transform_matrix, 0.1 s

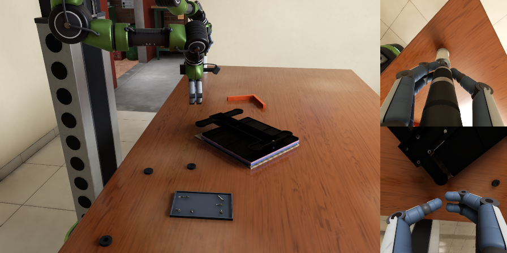R 333 -41 126, 2 -5 -100, 34 -94 5, 5, tips 0 -11 129, 12 11 130, -12 11 130. L 168 784 133, -1 0 -100, 65 76 -1, 20, tips 0 19 145, 12 -16 146, -12 -19 146. Base. Camera 600 -1011 511, -25 87 -42, 96 27 -2
right matrix: 0.940 0.340 0.018 0.333 0.341 -0.939 -0.046 -0.041 0.001 0.049 -0.999 0.126; gripper: 0.005; thumb: 0.000 -0.011 0.129; index: 0.012 0.011 0.130; middle: -0.012 0.011 0.130
left matrix: -0.762 0.648 -0.010 0.168 0.648 0.762 0.001 0.784 0.008 -0.006 -1.000 0.133; gripper: 0.020; thumb: 0.000 0.019 0.145; index: 0.012 -0.016 0.146; middle: -0.012 -0.019 0.146
base: 0.000 0.000 0.000

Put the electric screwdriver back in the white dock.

right matrix: 0.940 0.340 0.017 0.334 0.341 -0.939 -0.045 -0.041 0.001 0.048 -0.999 0.126; thumb: 0.000 -0.011 0.128; index: 0.012 0.010 0.130; middle: -0.012 0.010 0.130
left matrix: -0.763 0.647 -0.010 0.168 0.647 0.763 0.001 0.784 0.008 -0.006 -1.000 0.129; gripper: 0.005; thumb: 0.000 -0.012 0.129; index: 0.012 0.004 0.137; middle: -0.012 0.008 0.133
